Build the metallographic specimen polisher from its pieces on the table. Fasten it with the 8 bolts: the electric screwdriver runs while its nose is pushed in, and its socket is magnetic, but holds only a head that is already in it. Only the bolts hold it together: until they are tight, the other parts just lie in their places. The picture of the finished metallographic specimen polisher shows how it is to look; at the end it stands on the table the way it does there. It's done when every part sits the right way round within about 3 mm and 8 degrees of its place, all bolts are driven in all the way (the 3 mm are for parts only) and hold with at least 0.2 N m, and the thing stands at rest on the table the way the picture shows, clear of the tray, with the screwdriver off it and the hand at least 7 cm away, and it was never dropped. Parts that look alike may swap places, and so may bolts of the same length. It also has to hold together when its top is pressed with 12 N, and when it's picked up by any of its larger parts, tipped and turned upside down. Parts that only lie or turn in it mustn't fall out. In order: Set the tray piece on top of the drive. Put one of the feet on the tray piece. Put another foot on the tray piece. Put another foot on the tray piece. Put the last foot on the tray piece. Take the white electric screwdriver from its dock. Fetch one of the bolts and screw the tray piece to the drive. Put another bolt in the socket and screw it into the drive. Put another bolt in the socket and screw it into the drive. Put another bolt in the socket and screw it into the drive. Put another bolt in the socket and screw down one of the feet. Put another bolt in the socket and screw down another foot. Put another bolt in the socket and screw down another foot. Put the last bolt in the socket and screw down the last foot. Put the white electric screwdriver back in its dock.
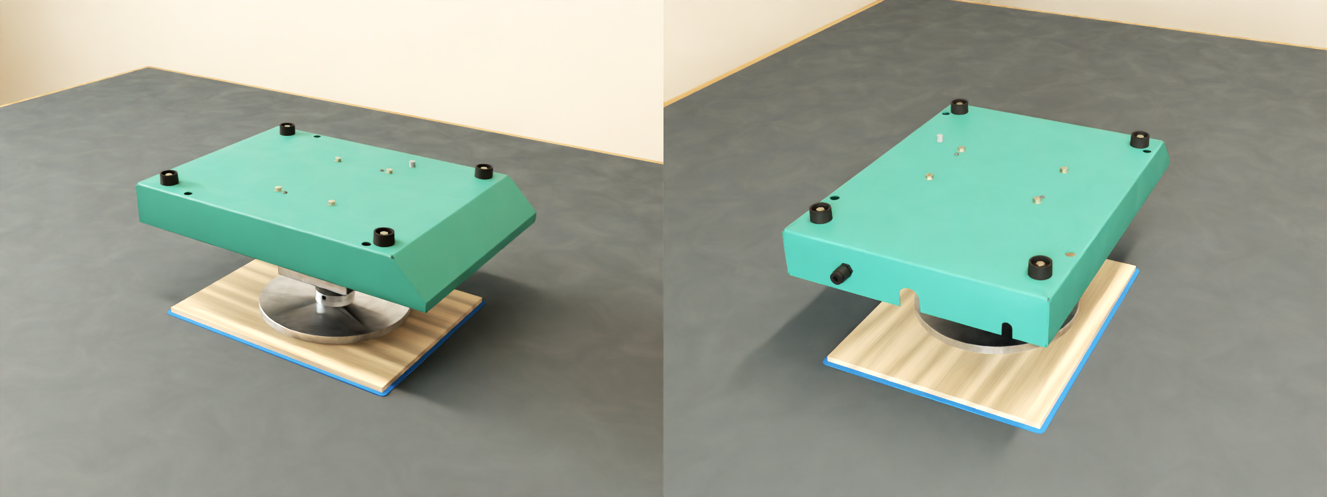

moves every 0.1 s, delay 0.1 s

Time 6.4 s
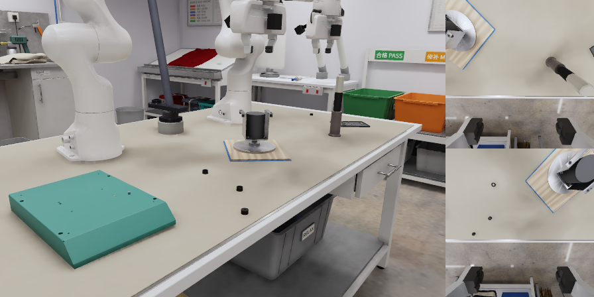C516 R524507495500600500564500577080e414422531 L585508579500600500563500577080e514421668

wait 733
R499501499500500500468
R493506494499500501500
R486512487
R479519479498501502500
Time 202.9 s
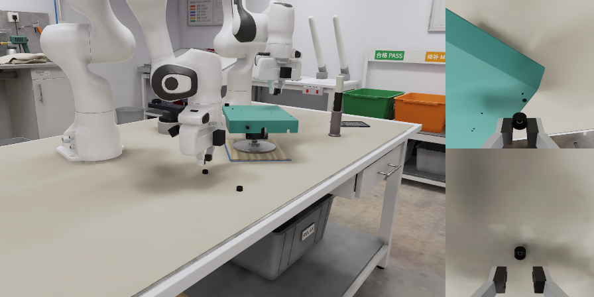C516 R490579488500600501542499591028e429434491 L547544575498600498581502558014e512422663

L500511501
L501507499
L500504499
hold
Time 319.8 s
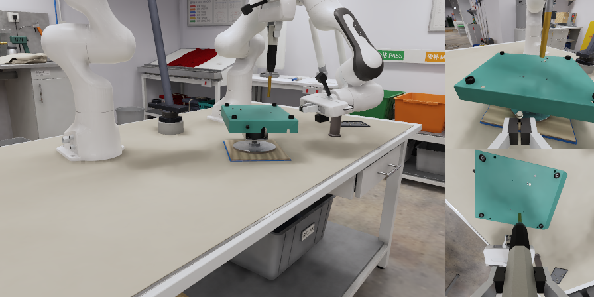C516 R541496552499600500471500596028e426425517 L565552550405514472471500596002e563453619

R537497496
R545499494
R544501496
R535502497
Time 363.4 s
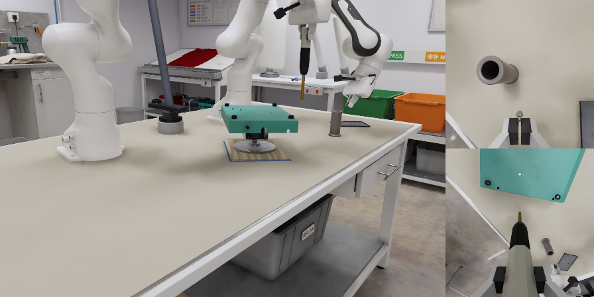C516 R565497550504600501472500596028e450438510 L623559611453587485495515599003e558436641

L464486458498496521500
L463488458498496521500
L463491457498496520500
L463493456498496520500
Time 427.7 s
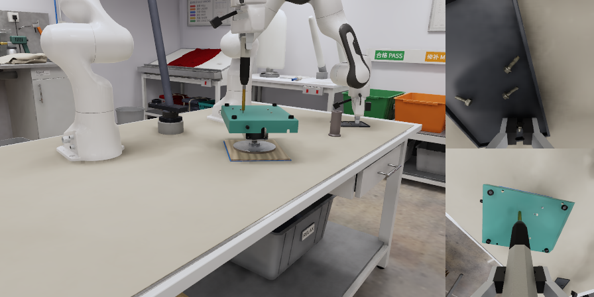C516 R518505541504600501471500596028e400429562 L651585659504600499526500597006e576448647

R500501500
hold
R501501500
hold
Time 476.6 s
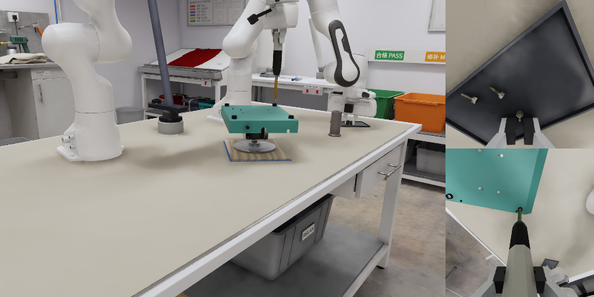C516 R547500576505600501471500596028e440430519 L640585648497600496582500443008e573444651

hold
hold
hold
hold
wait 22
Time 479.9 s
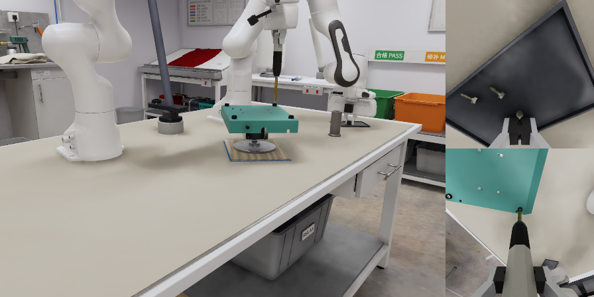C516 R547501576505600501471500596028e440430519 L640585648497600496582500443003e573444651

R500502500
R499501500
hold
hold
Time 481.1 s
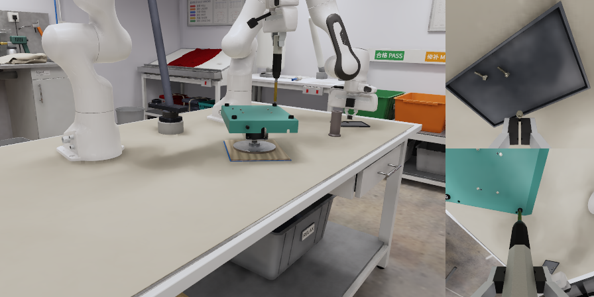C516 R547503576505600501471500596028e440430519 L639579647495600496586502449002e568440651

L493491485501482507500
L493490485501482507500
L494490485501482506500
L494490484501483506500
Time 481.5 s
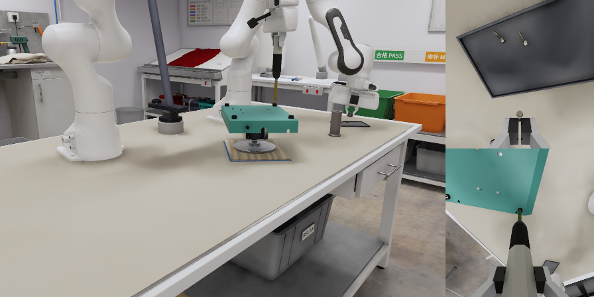C516 R547503576505600501471501596028e440430519 L636574640486599494596512476002e565438649

L494491483501483507500
L494490484502483507500
L494490483502483507500
L494490483502483507500
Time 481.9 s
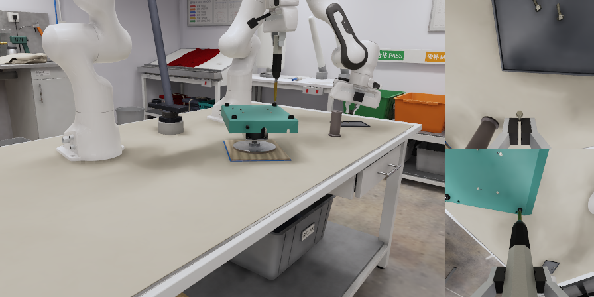C516 R547503576505600501471501596028e440430519 L634570633478597492598522502002e562437647

L493492483503483508500
L492493484504484508500
L492493484504484508500e497500492
L493493485504483508500
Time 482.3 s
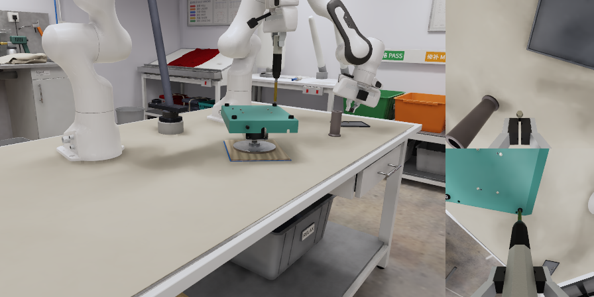C516 R547503576505600501471501596028e440430519 L630567626470595490591532527002e561436645

L493492483504484508500
L493492483504484508500
L493492482505484508500
L492493482505484509500
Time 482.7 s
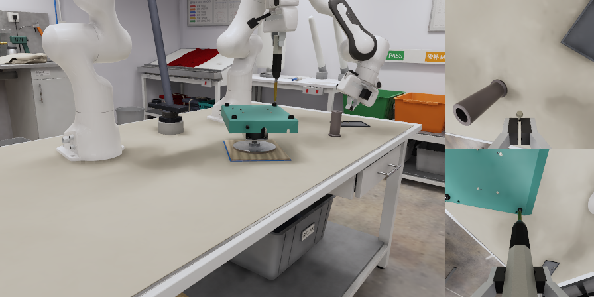C516 R547503576505600501471501596028e440430519 L628563619462592487577539551002e560436643

L491494482505485509500
L491494482506485509500
L490493481506485509500
L490493481506486510500
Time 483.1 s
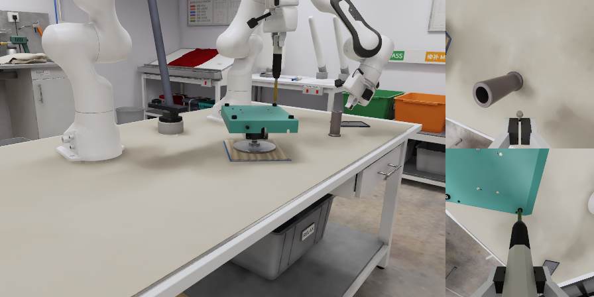C516 R547503576505600501471501596028e440430519 L624560611453587485557543570002e560437641

L490493482506486510500
L489494481507486511500
L488493481507486511500
L487494480507487511500
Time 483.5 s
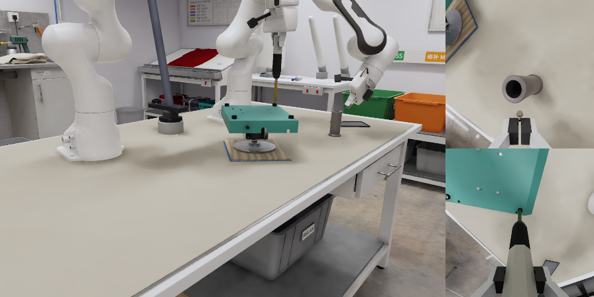C516 R547503576505600501471501596028e440430519 L620558604445582483537542583002e560438639

L486493479507488511500
L485494477508488512500
L484494477508488513500
L482496477508489513500
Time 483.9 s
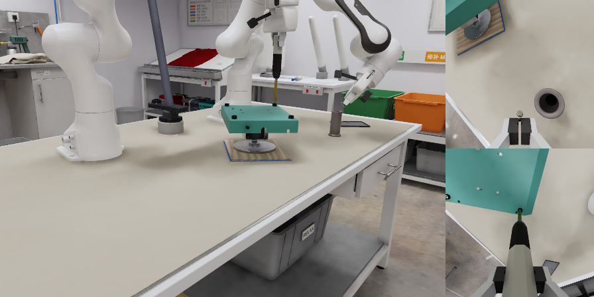C516 R547503576505600501471501596028e440430519 L614555595436574480513536592002e560440636

L481495476507490514500
L479495474507491515500
L478496473507491515500
L474497471507492516500
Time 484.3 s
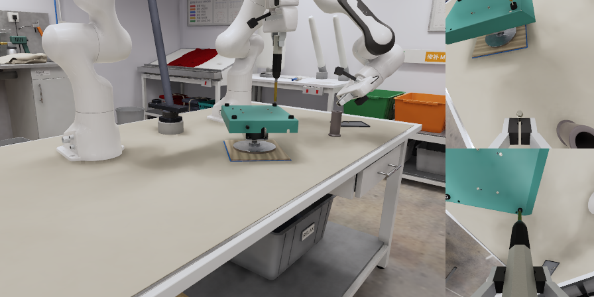C516 R547503576505600501471501596028e440430519 L605553583424561477490524597002e562442633

L471498470506493517500
L468499469505495518500
L466500468504496518500
L464502467503497519500e504516483
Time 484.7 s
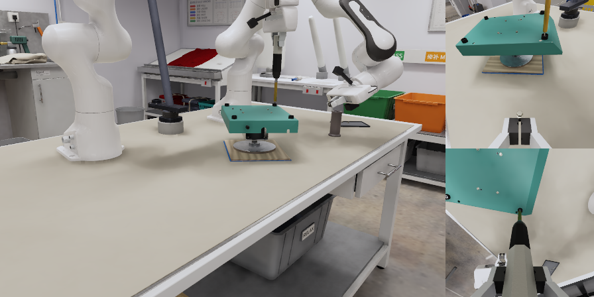C516 R547503576505600501471501596028e440430519 L594552572415546475478512597002e563446628

L463503466501497519500
L462506467500498518500
L464505471499499515500
L468503479499499510500
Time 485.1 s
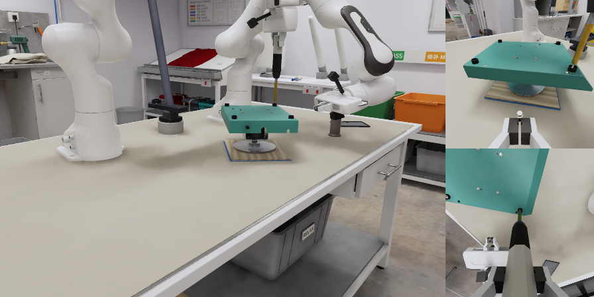C516 R547503576505600501471501596028e440430519 L577553556406520473472501596002e565453621

L475500487499499505500
L482497493
L487497496
L492498497
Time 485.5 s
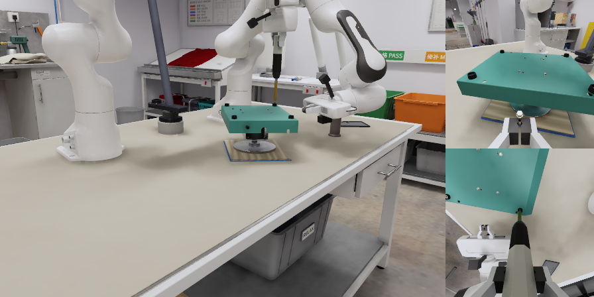C516 R547503576505600501471501596028e440430519 L567553551405513472472500596002e564455619

L495499498
L497499499
L498500500
L499500500
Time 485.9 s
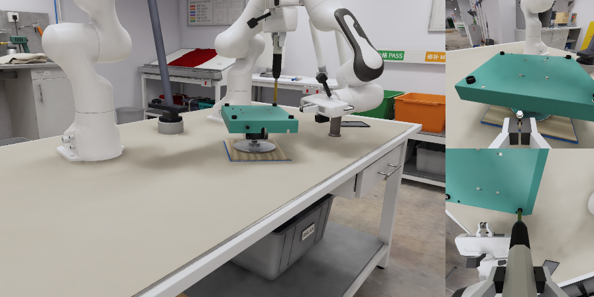C516 R547503576505600501471501596028e440430519 L565553550405513472471500596002e563453619

hold
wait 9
R500501500
R500497500
R500494500
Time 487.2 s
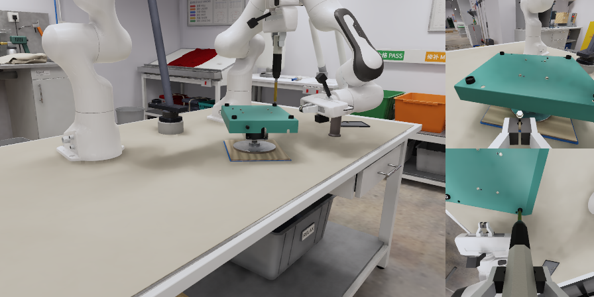C516 R547503576505600501471501596028e440430519 L565553550405514472471500596002e563453619

R500492499
R501493499
R501495500
R501496500
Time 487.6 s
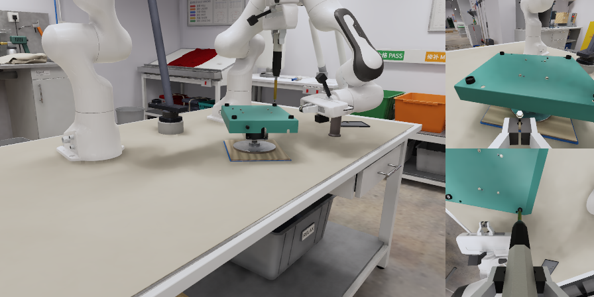C516 R547501576505600501471500596028e440430519 L565553550405514472471500596002e563453619

R500497500
hold
hold
hold
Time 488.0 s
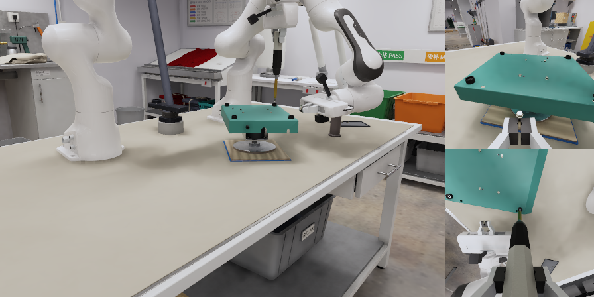C516 R547500576505600501471500596028e440430520 L565553550405514472471500596002e563453619

hold
hold
hold
hold
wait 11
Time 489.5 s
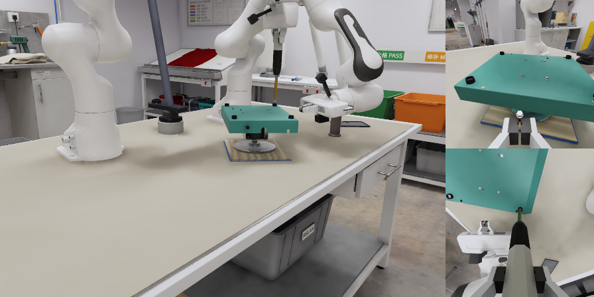C516 R547500576505600501471500596028e440430520 L565553550405514472471500596002e563453619

hold
hold
hold
hold
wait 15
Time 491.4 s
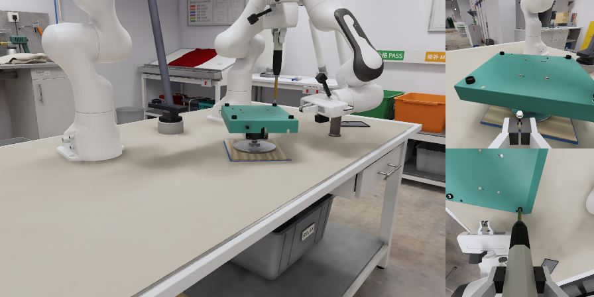C516 R547500576505600501471500596028e440430520 L565553550405514472471500596002e563453619

hold
hold
hold
hold
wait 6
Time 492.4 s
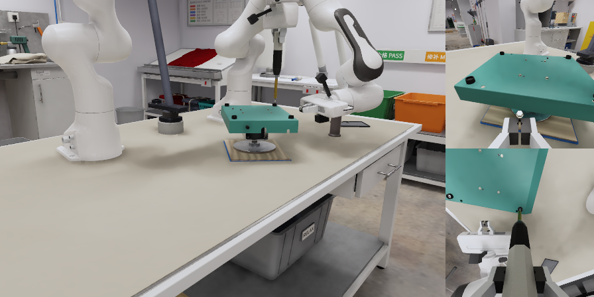C516 R547500576505600501471500596028e440430520 L565553550405514472471500596002e563453619

hold
hold
hold
hold
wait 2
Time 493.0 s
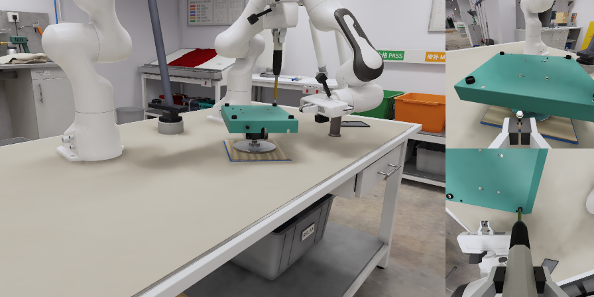C516 R547500576505600501471500596028e440430520 L565553550405514472471500596002e563453619

hold
hold
hold
hold
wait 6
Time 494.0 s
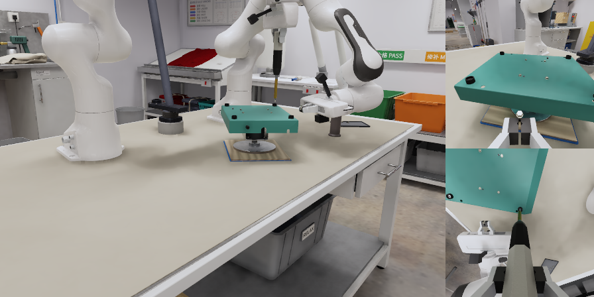C516 R547500576505600501471500596028e440430520 L565553550405514472471500596002e563453619

hold
hold
hold
hold
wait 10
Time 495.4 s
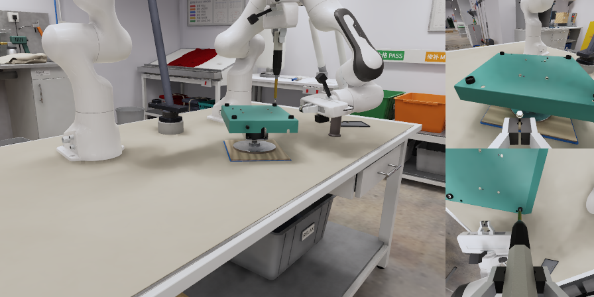C516 R547500576505600501471500596028e440430520 L565553550405514472471500596002e563453619

hold
hold
hold
hold
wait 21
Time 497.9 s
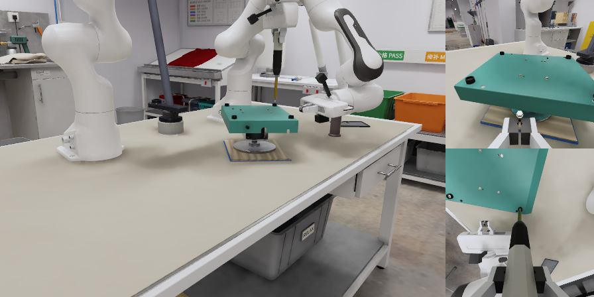C516 R547500576505600501471500596028e440430520 L565553550405514472471500596002e563453619

hold
hold
hold
hold
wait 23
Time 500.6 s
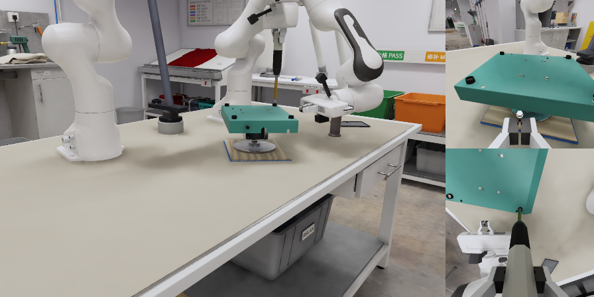C516 R547500576505600501471500596028e440430520 L565553550405514472471500596002e563453619

hold
hold
hold
hold
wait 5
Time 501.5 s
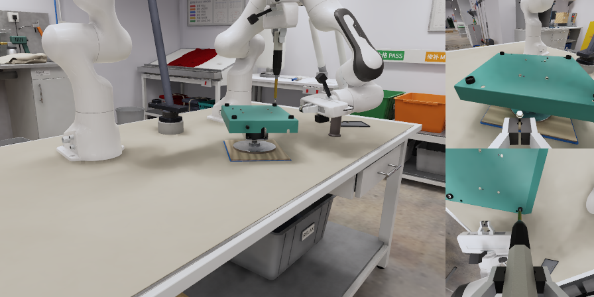C516 R547500576505600501471500596028e440430520 L565553550405514472471500596002e563453619

hold
hold
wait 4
R500502500
R499506501
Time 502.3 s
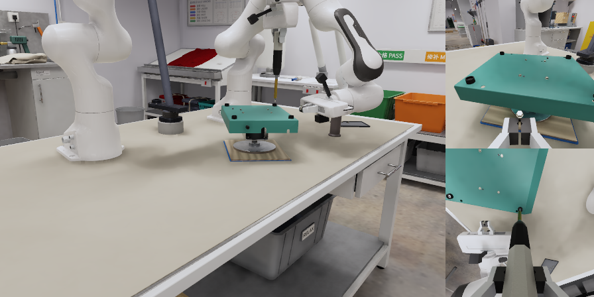C516 R547500576505600501471500596028e440430520 L565553550405514472471500596002e563453619

R499507501
R500503501
hold
R500499500
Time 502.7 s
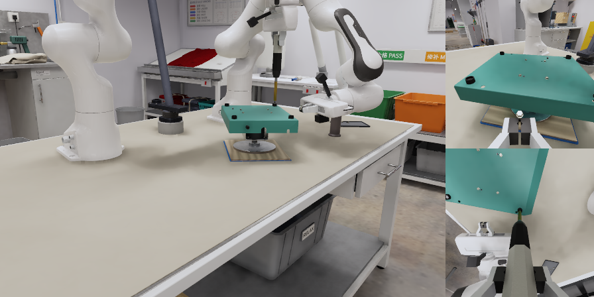C516 R547502576505600501471500596028e440430519 L565553550405514472471500596002e563453619

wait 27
R500499501
hold
hold
hold
